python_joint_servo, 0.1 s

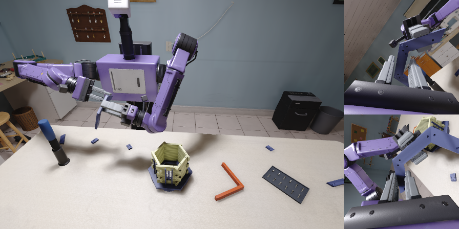R joints 111 61 83 125 141 40 -1, 399 -3 293, -1 94 -35, 50 -30 -81, 19. L joints 138 15 15 113 126 -107 2, 461 14 286, 1 -94 35, -50 -31 -81, 33. Torso joints 630. Base. Camera 993 315 620, -83 -6 -56, -7 100 1
right.servo_j([1.933, 1.062, 1.440, 2.183, 2.458, 0.706, -0.022])
right.gripper.move(0.019)
left.servo_j([2.413, 0.265, 0.261, 1.969, 2.198, -1.876, 0.028])
left.gripper.move(0.033)
torso.move(0.630)
base.move(0.000, 0.000, 0.000)

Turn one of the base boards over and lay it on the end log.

right.gripper.move(0.000)
left.servo_j([2.415, 0.265, 0.261, 1.969, 2.198, -1.875, 0.029])
left.gripper.move(0.000)
